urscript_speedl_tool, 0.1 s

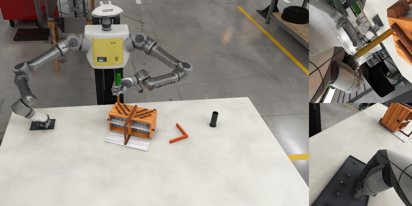R -656 1326 1466, -11 98 19, 98 8 17, 0, tips 19 45 123, 19 57 124, 7 47 75, -11 45 67. L -189 1059 1464, -31 7 -95, 95 -4 -31, 0, tips 23 -64 115, 21 -42 72, 6 -40 72, -10 -37 66. Base. Camera 1333, 3 60 80, 100 -5 0

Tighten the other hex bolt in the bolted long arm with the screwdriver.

speedl(in_tool([0.000, 0.000, 0.000, 0.00, 0.00, 0.00]), a=5) # right
rq_move(255) # right
set_thumb([0.000, 0.000, 0.000]) # right
set_index([0.000, 0.000, 0.000]) # right
set_middle([0.000, 0.000, 0.000]) # right
set_ring([0.000, 0.000, 0.000]) # right
speedl(in_tool([0.000, 0.000, 0.000, 0.00, 0.00, 0.00]), a=5) # left
rq_move(255) # left
set_thumb([0.000, 0.000, 0.000]) # left
set_index([0.000, 0.000, 0.000]) # left
set_middle([0.000, 0.000, 0.000]) # left
set_ring([-0.001, 0.002, -0.011]) # left
set_base([0.000, 0.000, 0.00])
